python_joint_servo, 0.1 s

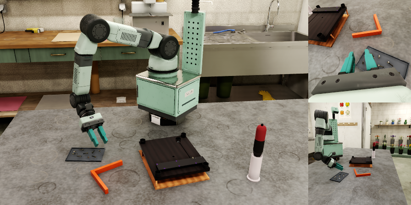R joints 15 65 -8 107 82 62 7, 444 -17 55, 21 78 -59, 97 -25 1, 32. Camera 1141 840 712, -71 -58 -40, -63 78 0
arm.servo_j([0.267, 1.140, -0.145, 1.870, 1.434, 1.082, 0.128])
arm.gripper.move(0.032)

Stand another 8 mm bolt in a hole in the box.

arm.servo_j([0.301, 1.184, -0.136, 1.839, 1.457, 1.096, 0.126])
